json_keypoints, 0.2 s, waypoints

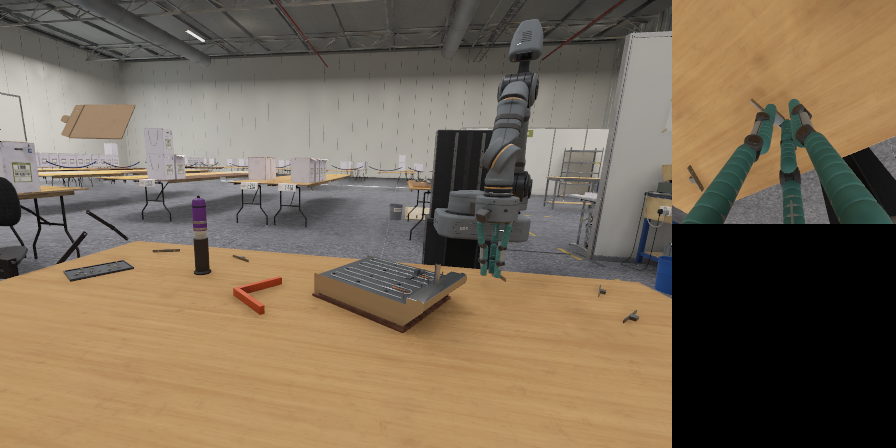R 413 3 812, 1 3 -100, 15 -99 -3, 22. Base. Camera 1293 -252 1086, -96 -19 -19, -19 98 2
{"arm": {"points": [411.9, -0.1, 931.6, 409.9, 23.8, 812.2, 416.2, -17.3, 811.1]}, "base": [0.0, 0.0, 0.000]}

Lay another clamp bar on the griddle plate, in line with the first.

{"arm": {"points": [399.3, -16.5, 935.3, 403.4, 4.6, 815.9, 411.4, -30.4, 815.3]}}
